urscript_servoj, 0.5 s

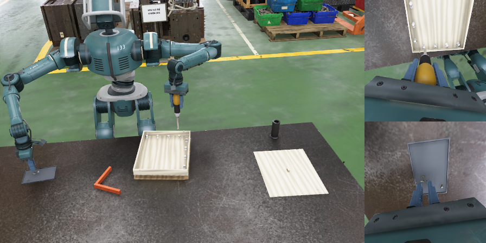R joints 72 57 -94 78 -96 69 -81, 495 -389 46, 0 0 -100, 97 24 0, 14. L joints 79 84 -76 133 -89 91 24, 318 321 222, 2 -2 -100, -41 -91 1, 36. Torso joints 405. Base. Camera 1708 281 1035, -84 4 -55, 7 100 -4
servoj([1.2519, 0.9886, -1.6329, 1.3549, -1.6829, 1.2109, -1.4191]) # right
rq_move(222) # right
servoj([1.3703, 1.4694, -1.3247, 2.3168, -1.5598, 1.5947, 0.4183]) # left
rq_move(172) # left
set_torso([0.405])
set_base([0.000, 0.000, 0.0000])

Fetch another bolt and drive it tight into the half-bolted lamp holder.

servoj([1.2508, 0.9883, -1.6324, 1.3553, -1.6823, 1.2105, -1.4191]) # right
servoj([1.3426, 1.4858, -1.3426, 2.3166, -1.5912, 1.5642, 0.4019]) # left
rq_move(255) # left
